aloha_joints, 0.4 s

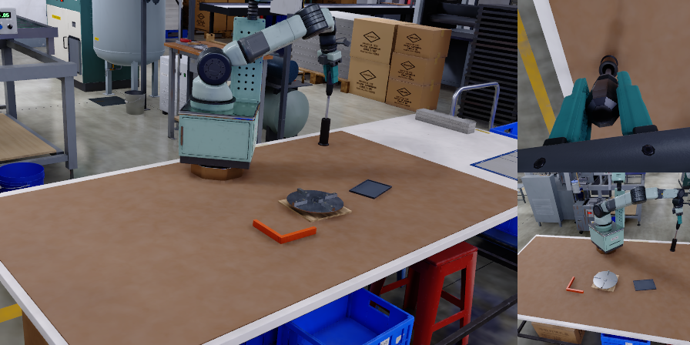R joints -101 62 72 80 -69 68 -135, -452 400 286, -18 20 -96, 75 67 0, 29. Camera 1976 261 739, -94 -5 -35, -8 99 7
[-1.761, 1.076, 1.252, 1.396, -1.211, 1.181, -2.360, 0.31]

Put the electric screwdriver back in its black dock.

[-1.768, 1.115, 1.204, 1.428, -1.252, 1.118, -2.325, 0.00]
